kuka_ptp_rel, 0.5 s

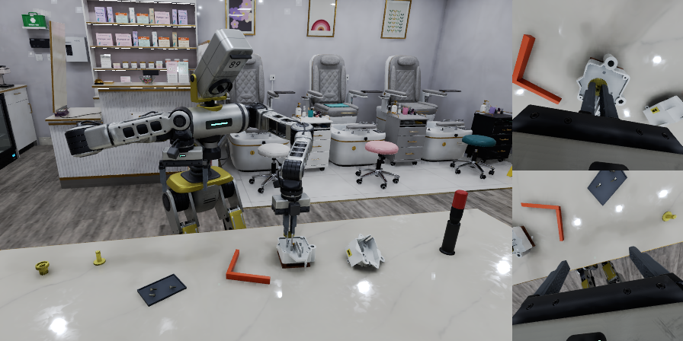R joints 96 68 -79 124 -78 103 87, 345 -264 253, 0 -1 -100, -49 -87 1, 110. L joints 85 3 -96 56 -91 82 29, 533 1 100, 0 0 -100, 41 91 0, 10. Torso joints 382. Base. Camera 1209 -653 645, -75 57 -34, 60 80 1

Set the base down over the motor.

L: PTP_REL {A1 -0.08, A2 0.28, A3 0.17, A4 0.19, A5 0.15, A6 -0.20, A7 -37.61}
L: GRIP(4.9)
